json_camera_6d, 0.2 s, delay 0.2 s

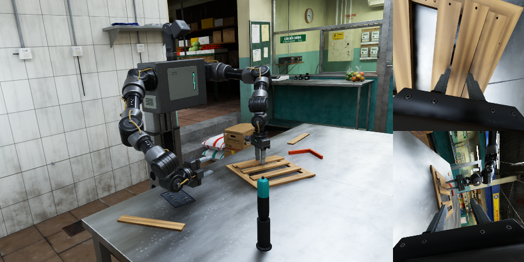R 54 146 1251, 72 -22 66, -7 -97 -25, 54. L 326 148 1502, 6 96 26, -34 -22 91, 38. Base. Camera 588, -7 -97 -25
{"right": {"position": [0.054, 0.146, 1.251], "rotation": [-0.693, -0.132, 0.709, -0.070, -0.966, -0.249], "gripper": 0.054}, "left": {"position": [0.326, 0.148, 1.502], "rotation": [-0.937, 0.147, -0.316, -0.343, -0.222, 0.913], "gripper": 0.038}, "base": [0.000, 0.000, 0.000]}

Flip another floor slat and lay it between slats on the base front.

{"right": {"position": [0.054, 0.145, 1.251], "rotation": [-0.693, -0.132, 0.709, -0.071, -0.966, -0.248], "gripper": 0.054}, "left": {"position": [0.327, 0.156, 1.504], "rotation": [-0.937, 0.146, -0.318, -0.344, -0.222, 0.912], "gripper": 0.032}, "base": [0.000, 0.000, 0.000]}
